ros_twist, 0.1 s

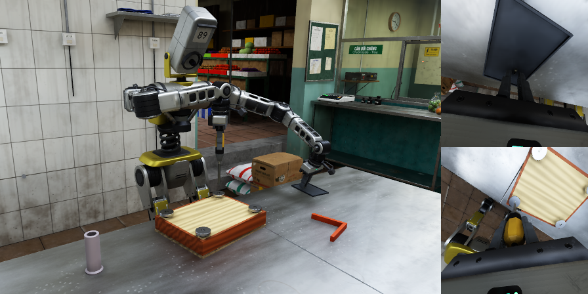R 354 -35 265, -1 0 -100, 71 -71 -1, 31. L 409 435 22, -38 0 -93, 1 -100 0, 14. Base. Camera 1338 -854 587, -74 62 -25, 64 77 2

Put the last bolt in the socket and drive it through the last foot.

right_twist: {linear: {x: 0.000, y: 0.000, z: 0.000}, angular: {x: 0.00, y: 0.00, z: 0.00}}
right_gripper: {position: 0.000}
left_twist: {linear: {x: -0.007, y: 0.007, z: 0.027}, angular: {x: -0.02, y: -1.01, z: -0.02}}
left_gripper: {position: 0.018}
cmd_vel: {linear: {x: 0.000, y: 0.000}, angular: {z: 0.00}}
